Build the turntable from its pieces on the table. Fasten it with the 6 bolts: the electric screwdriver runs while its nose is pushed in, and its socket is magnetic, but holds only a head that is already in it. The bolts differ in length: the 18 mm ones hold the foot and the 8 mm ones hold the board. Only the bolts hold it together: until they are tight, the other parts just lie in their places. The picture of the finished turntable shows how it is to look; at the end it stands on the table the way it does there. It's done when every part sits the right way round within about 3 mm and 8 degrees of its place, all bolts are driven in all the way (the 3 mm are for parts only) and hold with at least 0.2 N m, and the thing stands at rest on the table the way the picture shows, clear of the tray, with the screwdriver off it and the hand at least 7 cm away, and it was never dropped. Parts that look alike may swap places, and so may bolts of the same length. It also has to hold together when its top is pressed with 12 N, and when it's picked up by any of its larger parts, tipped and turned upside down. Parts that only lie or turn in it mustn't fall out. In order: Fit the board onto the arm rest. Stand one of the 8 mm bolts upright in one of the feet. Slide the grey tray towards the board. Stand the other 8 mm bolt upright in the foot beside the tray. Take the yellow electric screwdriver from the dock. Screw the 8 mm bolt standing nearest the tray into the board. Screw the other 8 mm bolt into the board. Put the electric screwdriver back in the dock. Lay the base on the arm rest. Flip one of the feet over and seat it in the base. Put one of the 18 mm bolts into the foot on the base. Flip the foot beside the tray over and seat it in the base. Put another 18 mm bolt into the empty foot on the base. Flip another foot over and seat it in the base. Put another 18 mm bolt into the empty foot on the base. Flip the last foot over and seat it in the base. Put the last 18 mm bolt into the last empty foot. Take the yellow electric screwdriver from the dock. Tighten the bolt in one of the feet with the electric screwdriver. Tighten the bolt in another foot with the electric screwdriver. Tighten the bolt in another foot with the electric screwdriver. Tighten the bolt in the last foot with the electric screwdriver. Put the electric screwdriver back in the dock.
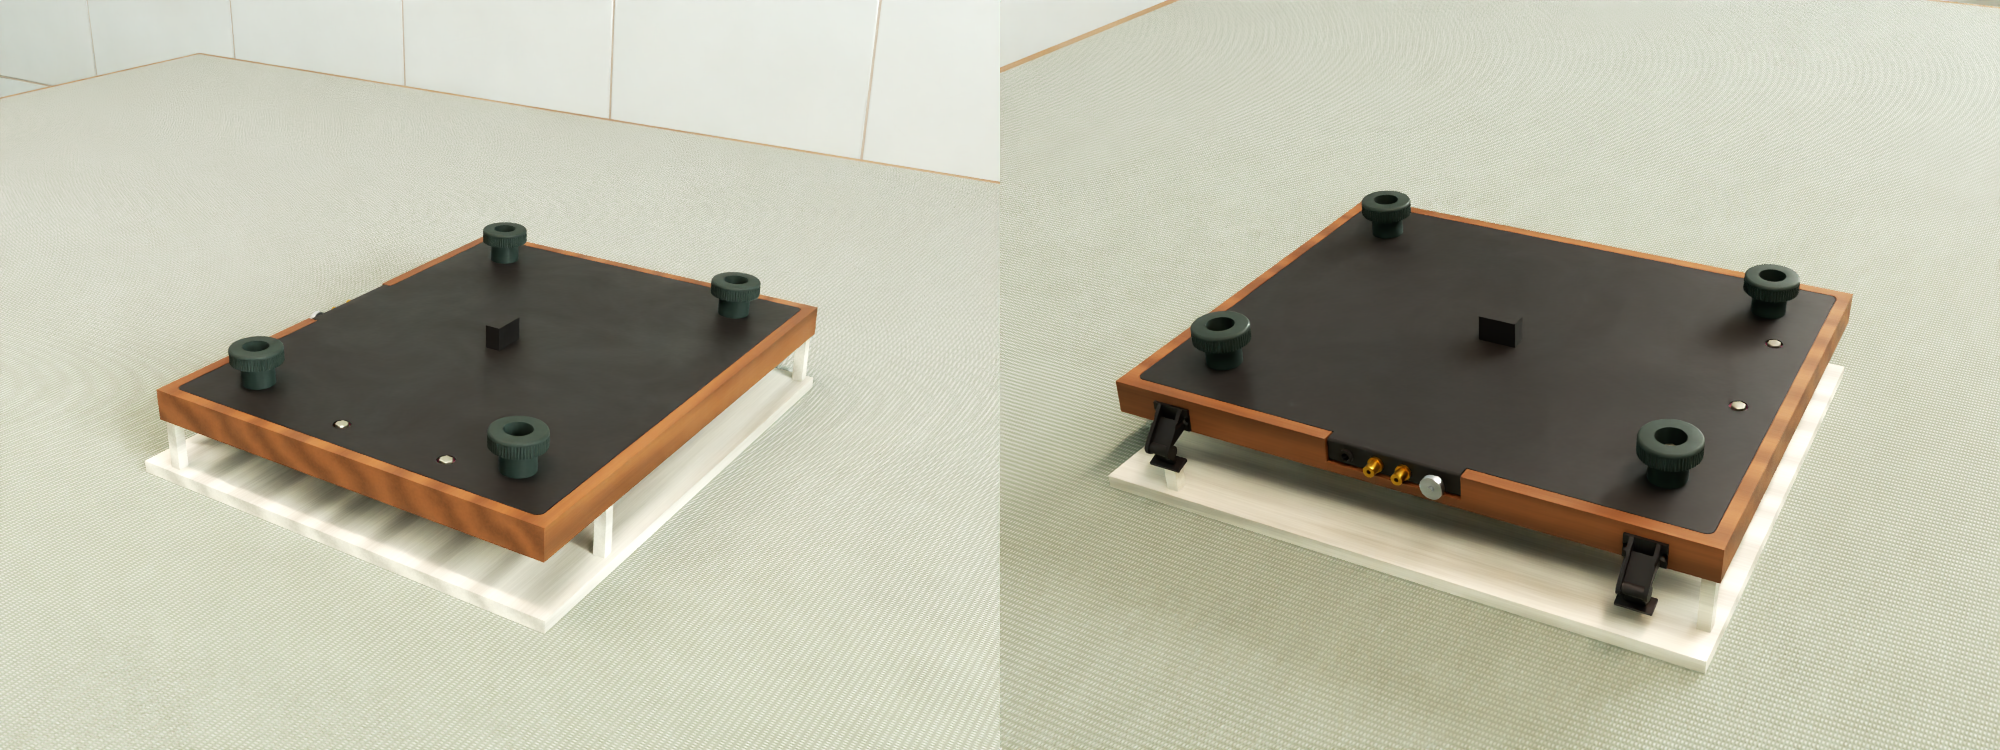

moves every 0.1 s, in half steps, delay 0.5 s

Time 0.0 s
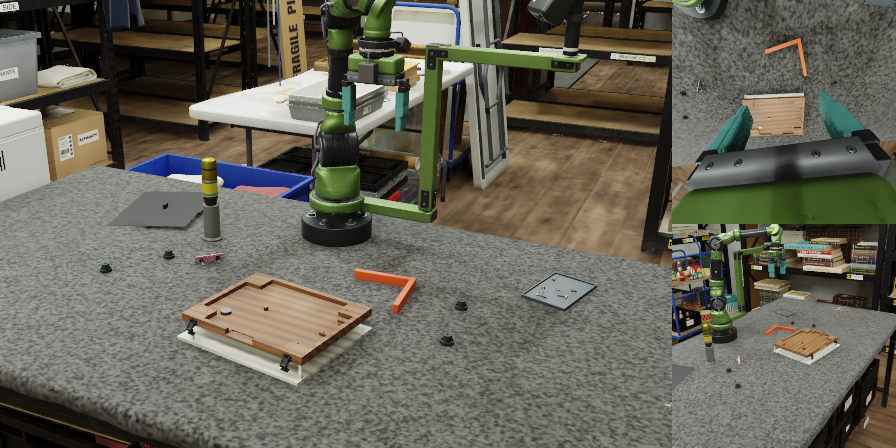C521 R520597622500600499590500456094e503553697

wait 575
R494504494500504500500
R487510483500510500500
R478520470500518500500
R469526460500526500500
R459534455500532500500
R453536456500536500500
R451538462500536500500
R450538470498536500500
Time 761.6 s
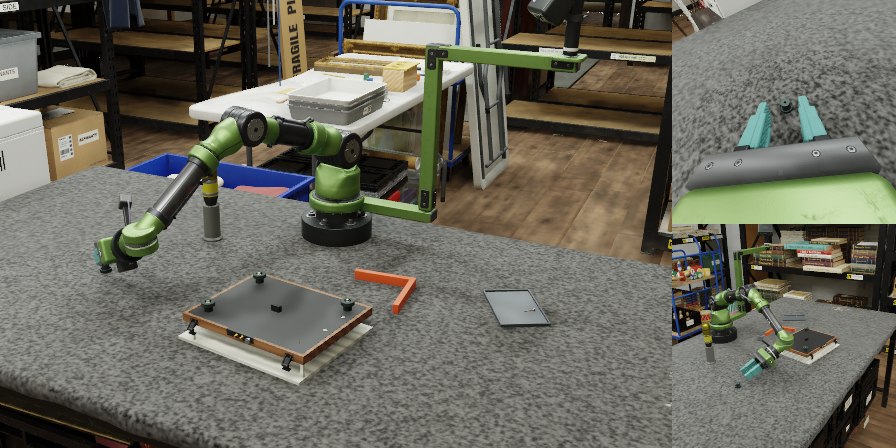C521 R382673640450547573583500556040e454604647

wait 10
R500500500500500500496
R495506508
R489514517
R484522525500500500506
R484526527
R484526523
R489520515
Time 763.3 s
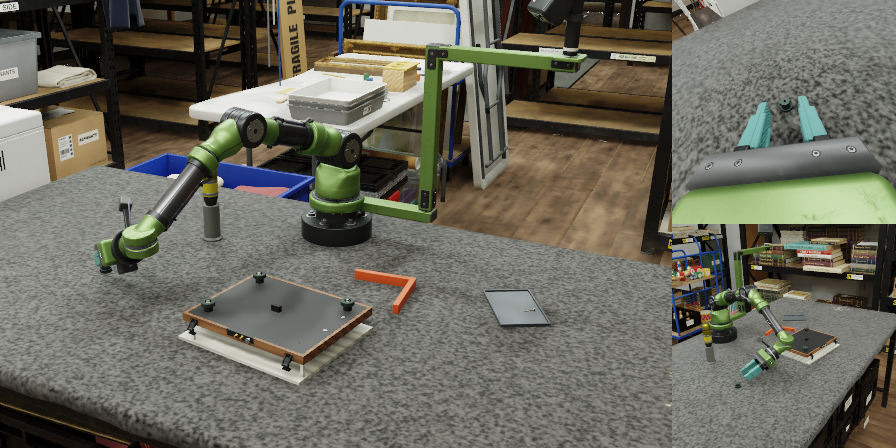C521 R382673640450547573583501556040e454604647

R491512509
R496508506
R498504502
R498504502
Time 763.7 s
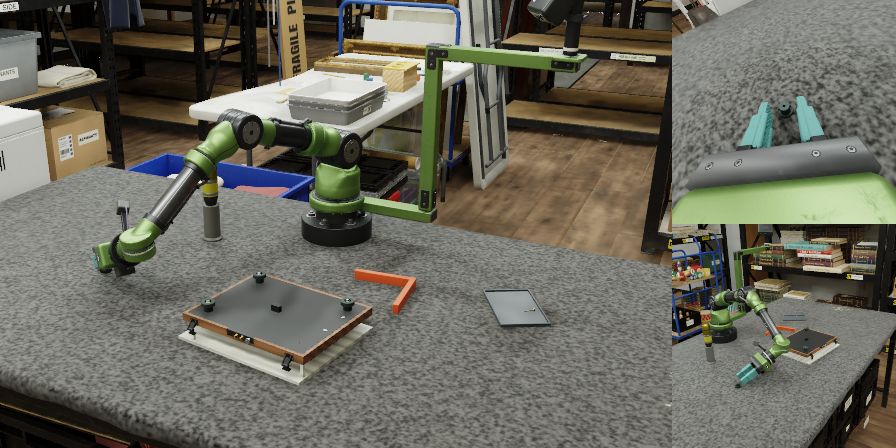C521 R379678645450547573583500556036e451606649

R498502502500500500464
hold
hold
hold
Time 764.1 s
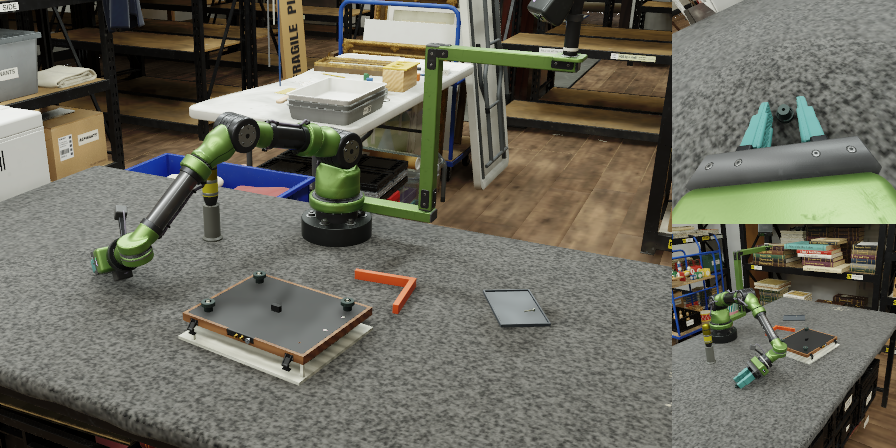C521 R377681647450547573583501556036e450608649

hold
hold
hold
hold
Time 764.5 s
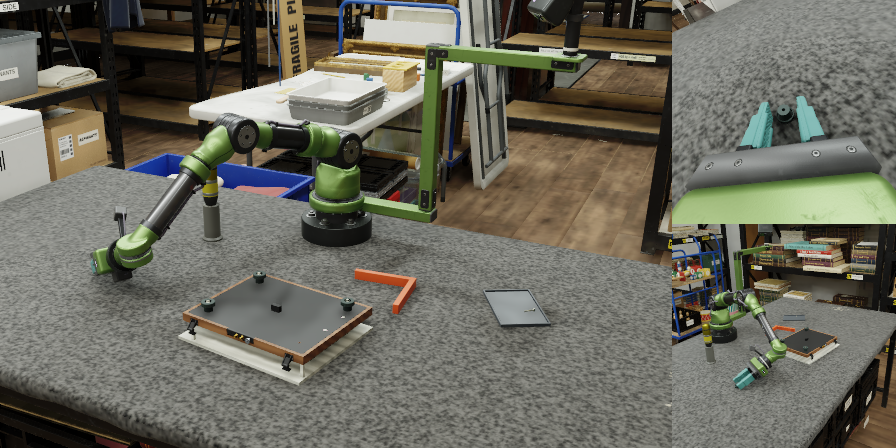C521 R377681648450547573583501556036e450608649

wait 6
R500496500494500496500
R500492500485500489500
R498488502475500484500
R498488504471500480500
R498492502469500480500e478456556
R498496500467500479500
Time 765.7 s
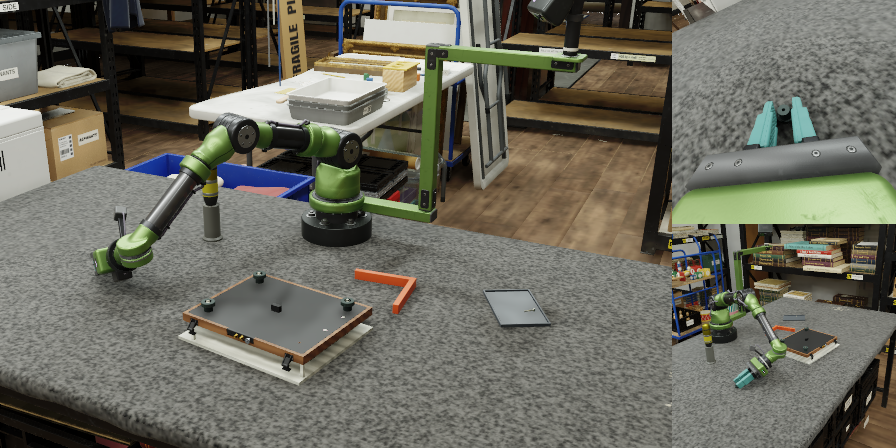C521 R377681647450547573583500556024e450607650

R498498500468500477500
R500500502468500477500
R500502502469500480500
R500504502469500480500
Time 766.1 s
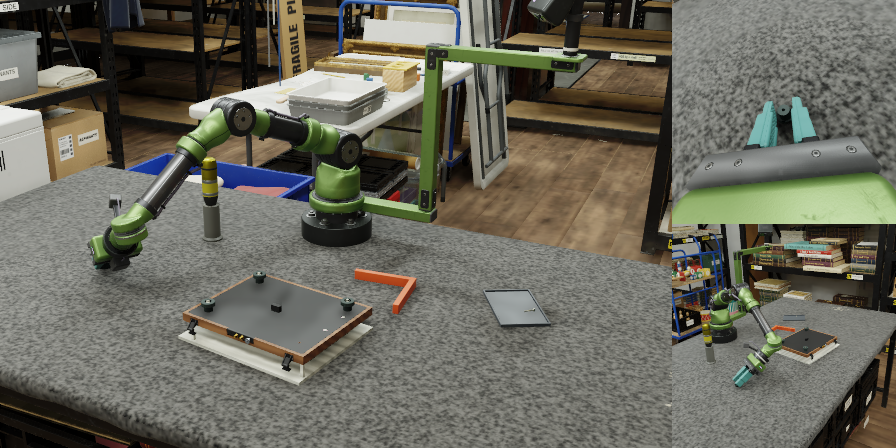C521 R377679648456563564583500556024e448600656

R498502502468500477500
R498502502468500477500
R500502500469500480500
R500502500469500480500
